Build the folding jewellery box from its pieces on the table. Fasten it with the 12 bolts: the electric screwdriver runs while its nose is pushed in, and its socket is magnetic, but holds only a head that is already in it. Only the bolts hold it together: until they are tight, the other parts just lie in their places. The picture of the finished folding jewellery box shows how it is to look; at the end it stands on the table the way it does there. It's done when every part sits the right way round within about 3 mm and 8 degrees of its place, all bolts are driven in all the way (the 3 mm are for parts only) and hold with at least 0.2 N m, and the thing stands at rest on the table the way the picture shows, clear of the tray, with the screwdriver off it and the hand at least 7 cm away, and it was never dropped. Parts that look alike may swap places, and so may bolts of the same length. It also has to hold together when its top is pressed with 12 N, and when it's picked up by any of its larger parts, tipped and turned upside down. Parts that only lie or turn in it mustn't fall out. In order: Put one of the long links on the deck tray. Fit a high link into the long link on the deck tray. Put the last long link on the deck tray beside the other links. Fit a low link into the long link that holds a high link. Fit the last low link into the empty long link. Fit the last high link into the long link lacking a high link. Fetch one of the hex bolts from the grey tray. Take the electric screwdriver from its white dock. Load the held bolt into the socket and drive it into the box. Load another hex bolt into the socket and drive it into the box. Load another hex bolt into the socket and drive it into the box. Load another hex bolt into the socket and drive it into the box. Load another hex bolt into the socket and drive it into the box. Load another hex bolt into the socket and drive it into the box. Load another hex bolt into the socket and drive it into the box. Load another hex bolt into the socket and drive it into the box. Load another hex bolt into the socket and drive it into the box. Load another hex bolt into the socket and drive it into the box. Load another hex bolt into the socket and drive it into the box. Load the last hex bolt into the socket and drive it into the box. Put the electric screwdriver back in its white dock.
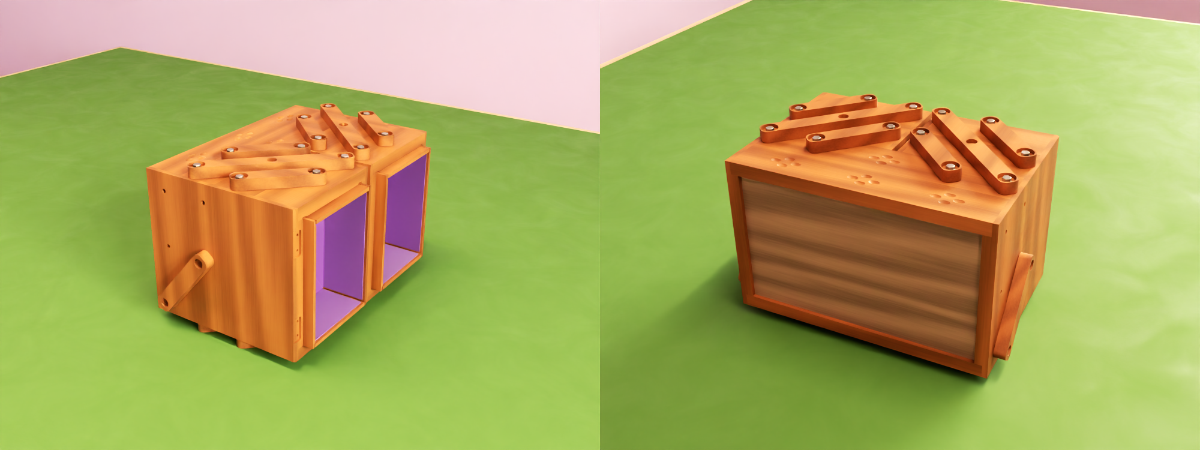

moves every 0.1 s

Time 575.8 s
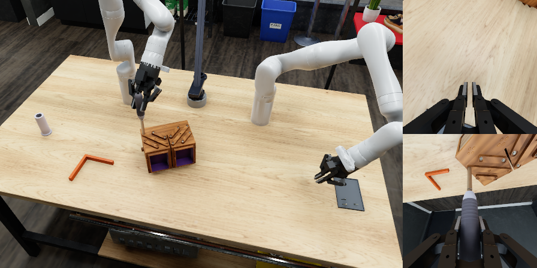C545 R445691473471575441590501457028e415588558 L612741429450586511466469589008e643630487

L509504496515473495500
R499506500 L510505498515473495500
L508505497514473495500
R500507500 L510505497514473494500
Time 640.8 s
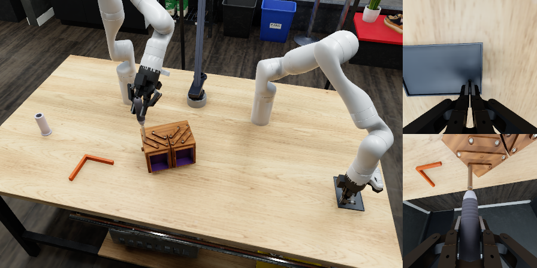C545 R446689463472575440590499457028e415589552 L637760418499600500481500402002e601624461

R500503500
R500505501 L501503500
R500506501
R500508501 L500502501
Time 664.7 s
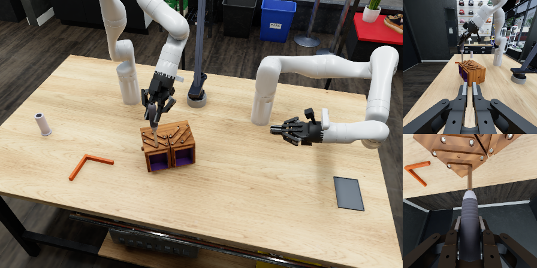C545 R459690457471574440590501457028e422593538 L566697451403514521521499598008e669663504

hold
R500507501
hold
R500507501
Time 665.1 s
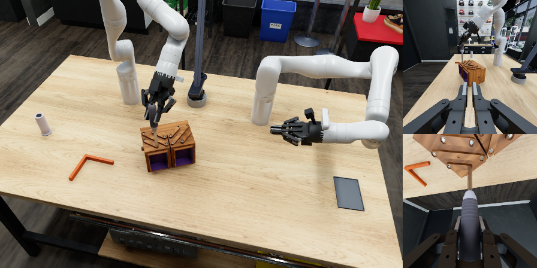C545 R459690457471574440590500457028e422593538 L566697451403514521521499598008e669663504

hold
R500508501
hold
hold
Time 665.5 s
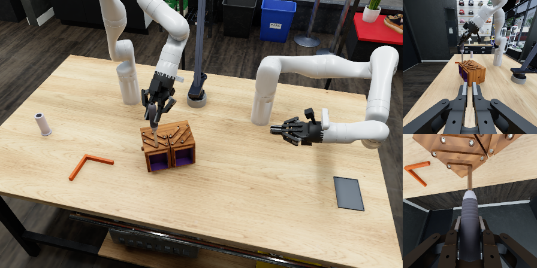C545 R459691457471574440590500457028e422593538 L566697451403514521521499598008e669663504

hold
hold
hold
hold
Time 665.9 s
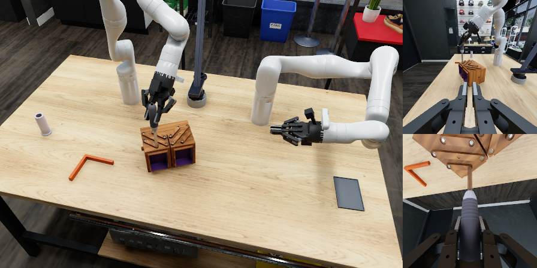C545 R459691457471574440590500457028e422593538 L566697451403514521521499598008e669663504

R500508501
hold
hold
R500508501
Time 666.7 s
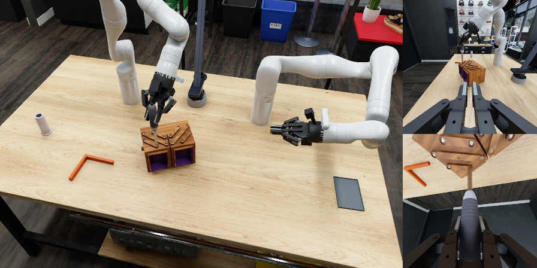C545 R459691457471574440590500457028e422593538 L566697451403514521521499598008e669663504

R500508501
hold
hold
hold
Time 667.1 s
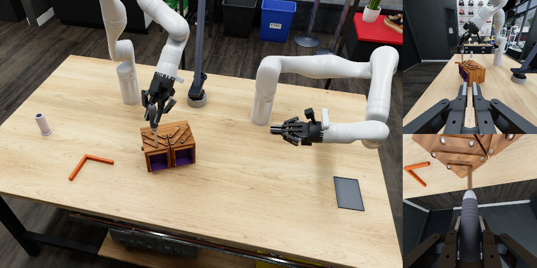C545 R459691457471574440590500457028e422593538 L566697451403514521521499598008e670663504

hold
hold
hold
hold
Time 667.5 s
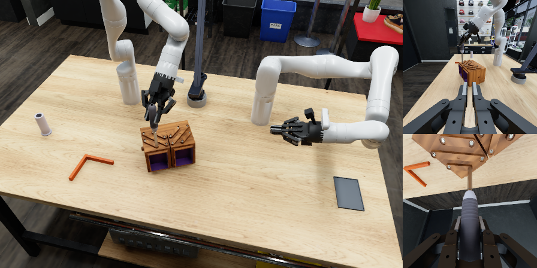C545 R459691457471574440590500457028e422593538 L566697451403514521521499598008e670663504

hold
hold
hold
hold
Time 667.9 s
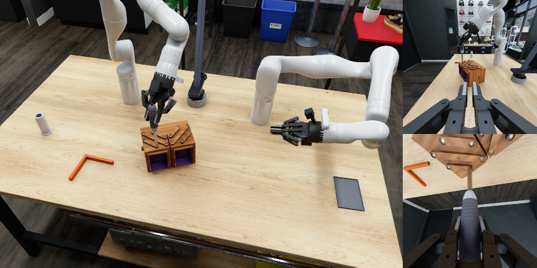C545 R459691457471574440590500457028e422593538 L566697451403514521521499598008e669663504

hold
hold
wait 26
R500503501
R501497501
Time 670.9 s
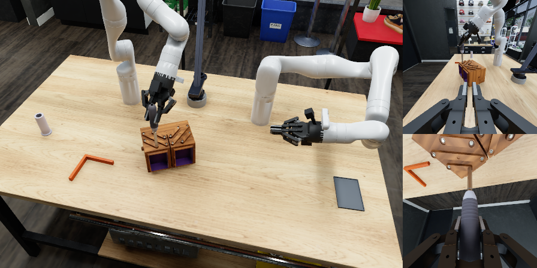C545 R459691457471574440590500457028e422593538 L566697451403514521521499598008e669663504

R498485502
R495472503501502499500
R482467506501508497500
R468483514504515496500
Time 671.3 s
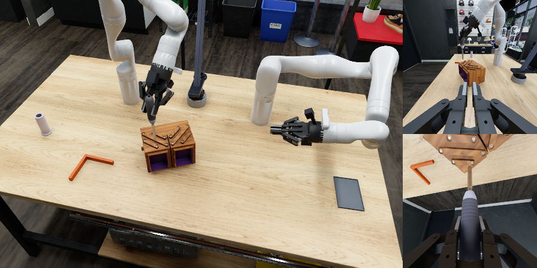C545 R456682459470576443588499452028e419591544 L566697451403514521521499598008e669663504

R455495517504521496500
R453496519504523496500
R452498520504523498500
R450499520503522499500
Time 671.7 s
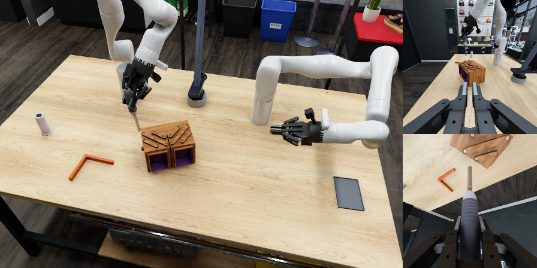C545 R436680466458581459569498427028e415590549 L566697451403514521521499598008e670663504

R449500521502521500500
R450501521502521500500
R451502520501520501500
R451502519501518502500
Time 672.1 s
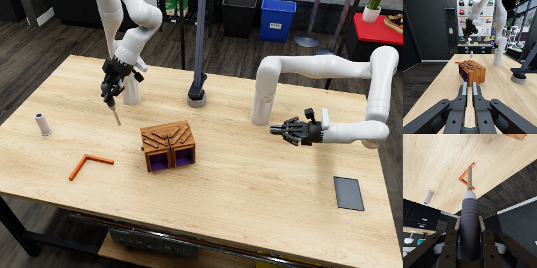C545 R414681475448581475543500410028e412589554 L566697451403514521521499598008e670663504

R451501519500516503500
R451500520500515503500
R452499521499514503500
R452500520500512503500
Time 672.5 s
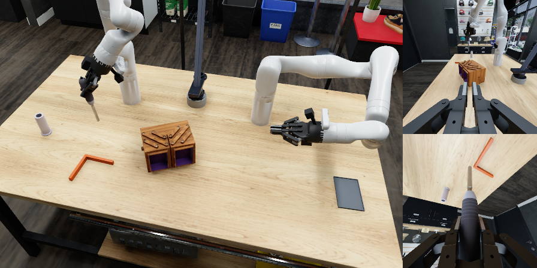C545 R393681483440579488521501402028e411588559 L566697451403514521521499598008e670663504

R451501520500510503500
R451500520499509502500
R452500520499508502500
R453501519499506502500
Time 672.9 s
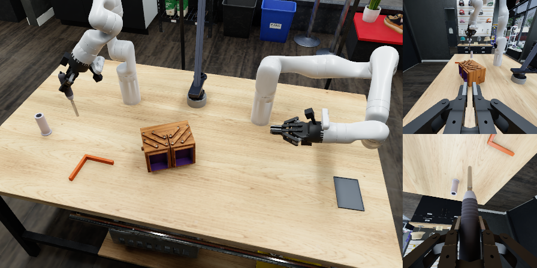C545 R371682491436577496507501400028e410587565 L566697451403514521521499598008e670663504

R452502518499505502500
R451501518499504502500
R452501518500503502500
R453501519
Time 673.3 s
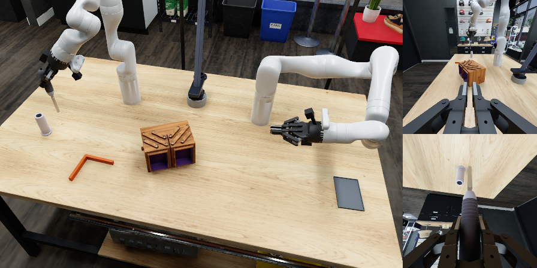C545 R350683499434575500501501400028e410587569 L566697451403514521521499598008e670663504

R453500519499501501500
R452500520
R456505518
R462514516
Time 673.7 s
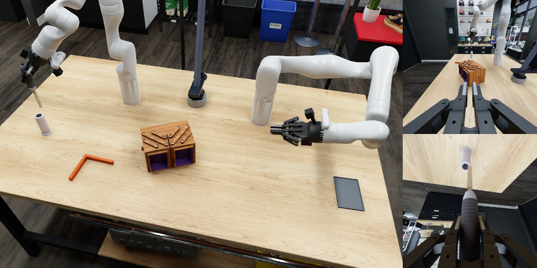C545 R329684507434575500499500400028e410587570 L566697451403514521521499598008e670663504

R474524511
R487531506
R496535502
R499535500
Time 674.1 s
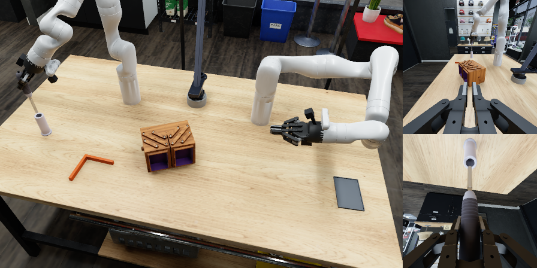C545 R321697511434575500499500400028e406588563 L566697451403514521521499598008e670663504

R502535499
R503534498
R502530499e484506477
R502522499
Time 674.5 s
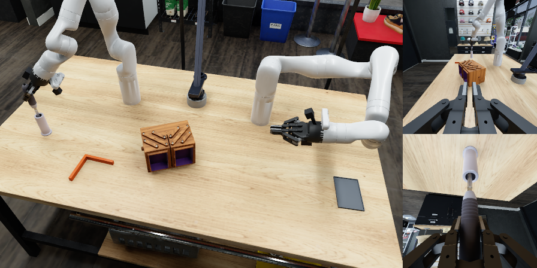C545 R322711511433575500499500400028e400590552 L566697451403514521521499598008e670663504

R502512499
R501504499
hold
R500500500
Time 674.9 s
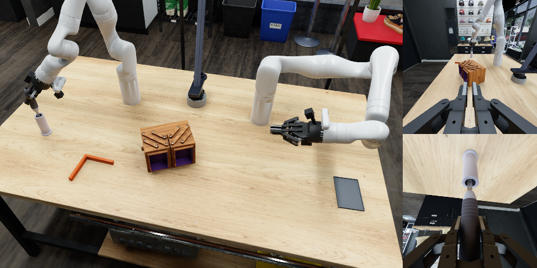C545 R322715511434575500500500400028e398591549 L566697451403514521521499598008e670663504

hold
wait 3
R500501500
R501505499
R501510499
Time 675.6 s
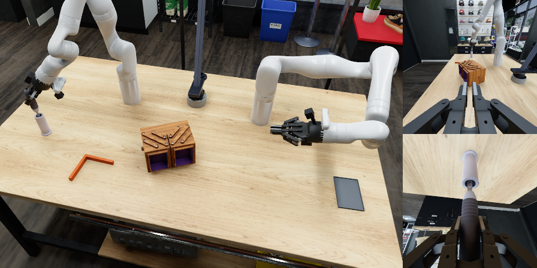C545 R322716511434575500500500400028e397591548 L566697451403514521521499598008e670663504

R501515499
R502516500
R502513500
R500507499
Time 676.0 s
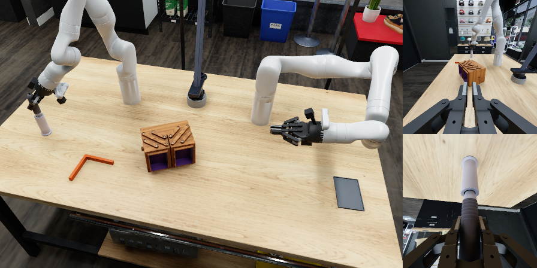C545 R323722510433575500500500400028e394593541 L566697451403514521521499598008e670663504

R500505500
R500503501
R500502500
hold
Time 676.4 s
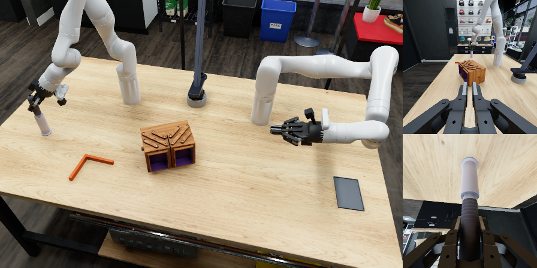C545 R322724510434575500500500400028e393594540 L566697451403514521521499598008e670663504

hold
hold
hold
R500500500500500500521
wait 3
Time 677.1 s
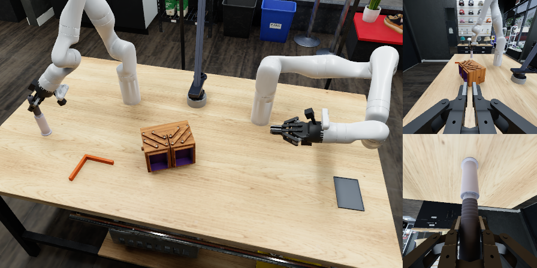C545 R322724510434575500500500400028e393594540 L566697451403514521521499598008e669663504

hold
hold
hold
hold
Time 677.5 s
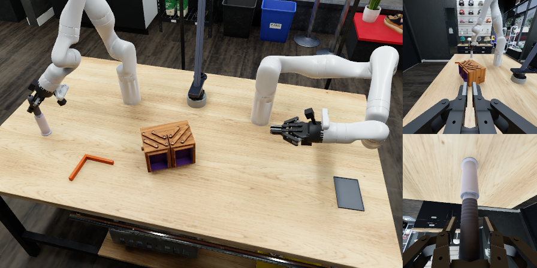C545 R322724510434575500500500400050e393594540 L566697451403514521521499598008e670663504

R502498500
R505495500
R511488499
R517479500
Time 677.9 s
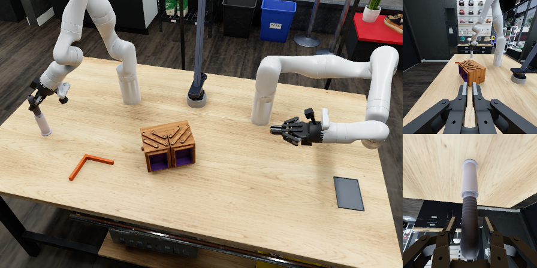C545 R326720510433575500500500400050e396593543 L566697451403514521521499598008e669663504

R522473499
R525473499
R522478499
R515485499
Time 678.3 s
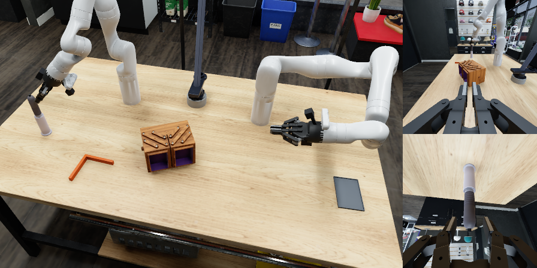C545 R335709510433575500500500400050e404589556 L566697451403514521521499598008e669663504

R508492499
R503496499
hold
hold
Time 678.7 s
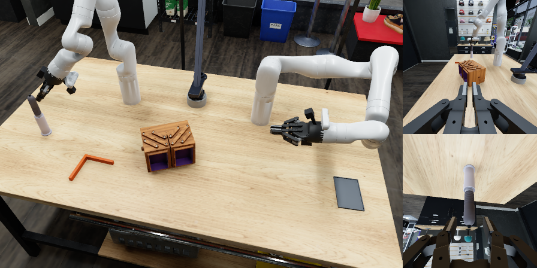C545 R337708510434575500500500400050e405588558 L566697451403514521521499598008e669663504

hold
hold
hold
hold
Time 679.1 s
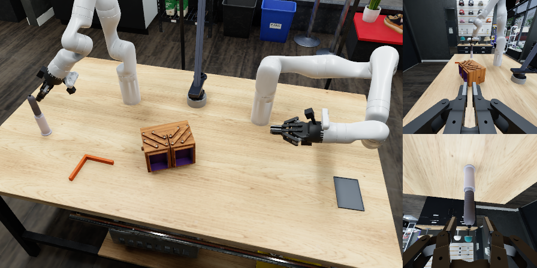C545 R337708510434575500500500400050e405588558 L566697451403514521521499598008e670663504

hold
hold
hold
hold
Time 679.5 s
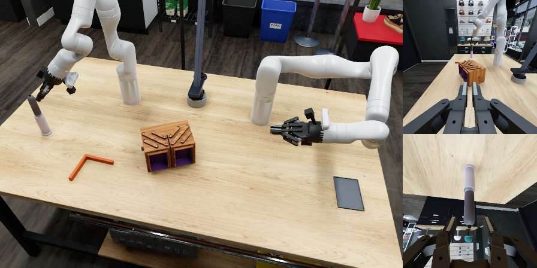C545 R337708510434575500500500400050e405588558 L566697451403514521521499598008e670663504

done
